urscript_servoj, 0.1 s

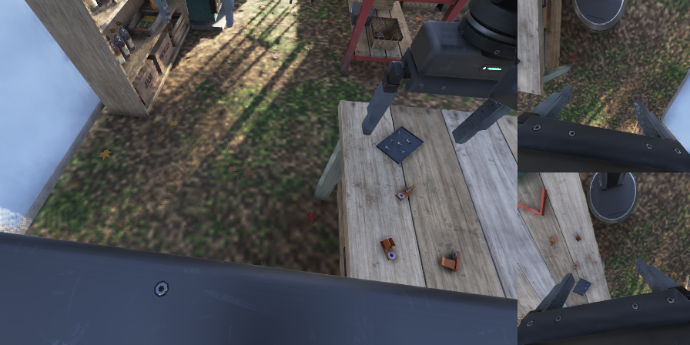R joints 128 30 -81 134 -85 43 -160, 345 -172 440, 0 0 -100, 0 100 0, 110. L joints 130 14 -116 79 -84 40 148, 564 179 448, 0 0 -100, 0 100 0, 110. Torso joints 760. Base. Head 7 60. Camera 116 10 679, 50 6 -87, 12 -99 0
servoj([2.2284, 0.5163, -1.4107, 2.3473, -1.4765, 0.7445, -2.7961]) # right
rq_move(0) # right
servoj([2.2640, 0.2508, -2.0298, 1.3846, -1.4643, 0.7023, 2.5824]) # left
rq_move(0) # left
set_torso([0.760])
set_base([0.000, 0.000, 0.0000])
set_head([0.1222, 1.0486])

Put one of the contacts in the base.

servoj([2.2308, 0.5411, -1.4080, 2.3658, -1.4791, 0.7534, -2.7765]) # right
servoj([2.2545, 0.2107, -2.0346, 1.3405, -1.4626, 0.7145, 2.5608]) # left
set_base([-0.001, 0.000, -0.0264])
